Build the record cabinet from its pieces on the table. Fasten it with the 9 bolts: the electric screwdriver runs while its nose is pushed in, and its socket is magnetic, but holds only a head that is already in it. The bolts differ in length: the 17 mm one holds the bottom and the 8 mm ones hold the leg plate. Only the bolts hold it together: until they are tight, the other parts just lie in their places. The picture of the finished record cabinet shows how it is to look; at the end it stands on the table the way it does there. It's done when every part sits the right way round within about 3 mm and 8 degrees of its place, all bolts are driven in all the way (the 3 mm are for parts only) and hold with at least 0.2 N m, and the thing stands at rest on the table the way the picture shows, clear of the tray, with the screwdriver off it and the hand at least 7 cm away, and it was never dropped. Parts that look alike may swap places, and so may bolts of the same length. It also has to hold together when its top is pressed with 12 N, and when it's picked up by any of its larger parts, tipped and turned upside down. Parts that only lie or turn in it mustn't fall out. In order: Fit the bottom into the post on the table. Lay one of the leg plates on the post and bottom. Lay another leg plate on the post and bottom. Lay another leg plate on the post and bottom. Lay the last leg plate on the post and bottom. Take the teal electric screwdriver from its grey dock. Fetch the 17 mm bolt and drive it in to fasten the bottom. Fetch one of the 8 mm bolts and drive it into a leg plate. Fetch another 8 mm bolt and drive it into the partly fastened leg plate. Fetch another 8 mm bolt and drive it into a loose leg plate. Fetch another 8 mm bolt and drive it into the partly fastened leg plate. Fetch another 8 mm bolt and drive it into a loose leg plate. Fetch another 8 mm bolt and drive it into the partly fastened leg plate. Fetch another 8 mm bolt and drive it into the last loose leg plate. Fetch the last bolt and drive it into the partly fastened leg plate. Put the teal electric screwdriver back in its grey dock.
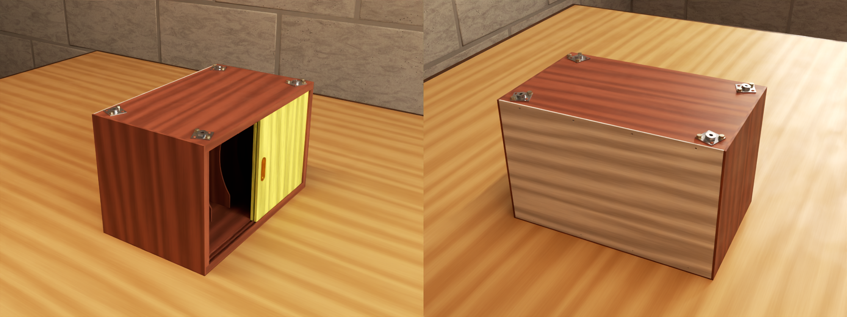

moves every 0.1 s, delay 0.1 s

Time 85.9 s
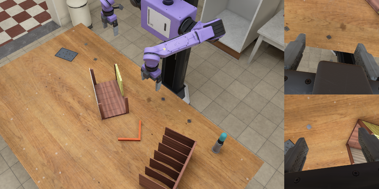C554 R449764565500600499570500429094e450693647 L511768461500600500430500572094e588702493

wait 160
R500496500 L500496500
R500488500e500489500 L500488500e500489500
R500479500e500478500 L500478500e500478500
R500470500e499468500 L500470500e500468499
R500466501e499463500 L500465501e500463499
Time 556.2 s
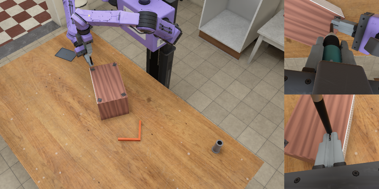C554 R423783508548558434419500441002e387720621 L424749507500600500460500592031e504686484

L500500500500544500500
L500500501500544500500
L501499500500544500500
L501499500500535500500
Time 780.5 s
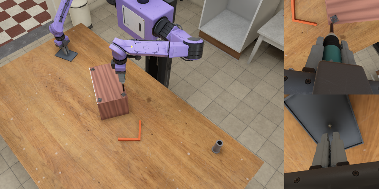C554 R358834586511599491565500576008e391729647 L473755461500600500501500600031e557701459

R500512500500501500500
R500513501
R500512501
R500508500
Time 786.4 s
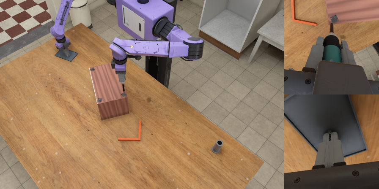C554 R358839586510599490566501575002e390730644 L473755461500600500501500600031e557701459

R502490498500506498500 L488487510500484500500
R505483494499514495500 L482484516500477500500
R509478488497527491500 L475482521500471500500
R515475482496539487500e507499513 L469481526500468500500e468469515
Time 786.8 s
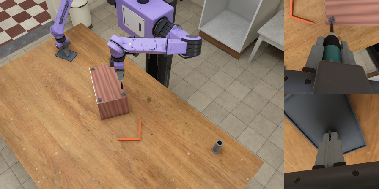C554 R359836585512599489572499569002e391729646 L469752464500600500483500598031e552694462

R520472475496548482500 L464482530500466500500
R525470469497553478500 L460484533500466500500
R529467462498555475500 L459487535500468500500
R533465458500555473500 L459489537500470501500e457474526
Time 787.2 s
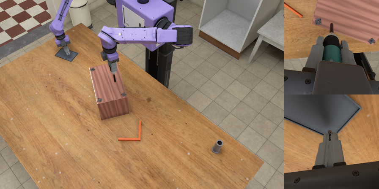C554 R366827577522594475596484523002e393728650 L457746474501600500447500585031e539683469

R536464455502553471500 L458492537500474501500
R538463452503551469500e499493498 L457494537500479501500
R539463451504548468500 L458497536500486501500
R539464450505546467500 L458499536500491501500e457495523
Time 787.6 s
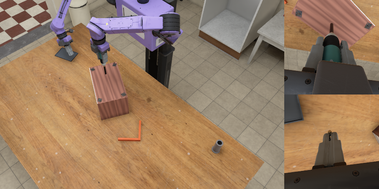C554 R376816565530588462587458473002e393726649 L445744484500600500427500568031e528677475

R539465449505544466500 L461501535500495501500
R540466449506542465500 L465503532
R540466449507540464500 L471504527
R540467449509538462500 L476505523
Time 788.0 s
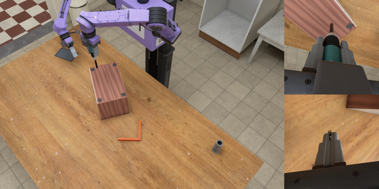C554 R388805548539577450542436435002e391723646 L432744495500600500421500562031e514676483

R540468449510537460500 L483505516
R540469448511536458500 L489505510e487504504
R540470449513535455500 L494502505
R539471450514534453500 L497501502500500500500
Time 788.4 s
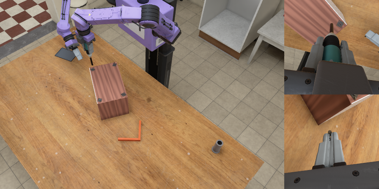C554 R403793530547562438474442422002e388717634 L425746502500600500421500562031e506677487

R537475453514532452500 L499499501
R535478456513528455500
R531483461511522463500
R526487466508515472500
